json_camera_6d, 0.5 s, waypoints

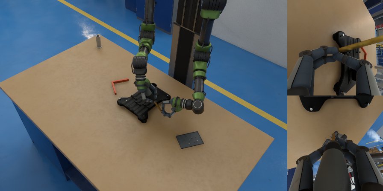R 56 13 1559, 52 67 53, 56 -74 38, 17, tips 0 -23 144, 12 14 146, -12 8 145. L 116 104 1633, -76 44 48, -51 -86 -2, 0, tips 0 3 128, 12 -3 130, -12 -3 130. Base. Camera 1330, 2 -70 -71
{"right": {"position": [0.056, 0.013, 1.559], "rotation": [-0.647, -0.099, 0.756, 0.558, -0.737, 0.381], "gripper": 0.017, "thumb": [0.000, -0.023, 0.144], "index": [0.012, 0.014, 0.146], "middle": [-0.012, 0.008, 0.145]}, "left": {"position": [0.116, 0.104, 1.633], "rotation": [-0.402, 0.263, -0.877, -0.510, -0.860, -0.024], "gripper": 0.000, "thumb": [0.000, 0.003, 0.128], "index": [0.012, -0.003, 0.130], "middle": [-0.012, -0.003, 0.130]}, "base": [0.000, 0.000, 0.000]}

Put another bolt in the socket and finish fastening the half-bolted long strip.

{"right": {"position": [0.056, 0.014, 1.560], "rotation": [-0.648, -0.094, 0.756, 0.554, -0.739, 0.384], "gripper": 0.002, "thumb": [0.000, -0.001, 0.135], "index": [0.012, -0.009, 0.134], "middle": [-0.012, -0.004, 0.139]}, "left": {"position": [0.116, 0.104, 1.633], "rotation": [-0.402, 0.262, -0.877, -0.510, -0.860, -0.024], "gripper": 0.000, "thumb": [0.000, 0.001, 0.127], "index": [0.012, -0.001, 0.129], "middle": [-0.012, -0.001, 0.129]}, "base": [0.000, 0.000, 0.000]}
